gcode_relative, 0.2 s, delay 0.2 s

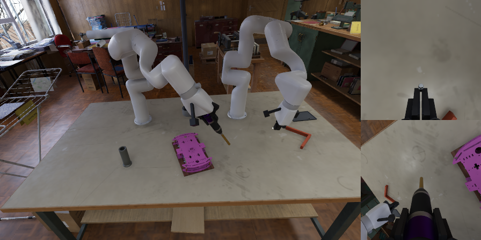R 517 88 291, -8 51 -86, -36 -82 -45, 31. L 328 480 89, -19 -12 -97, -98 8 19, 2. Camera 1165 10 724, -83 -6 -55, -2 100 -8

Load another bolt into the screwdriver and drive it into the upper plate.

T1 G91 G1 X0.0 Y-0.1 Z0.0 A0.0 B0.0 C0.0 S0.0
T2 G91 G1 X25.0 Y-35.0 Z2.2 A-3.6 B-1.0 C2.8 S0.0
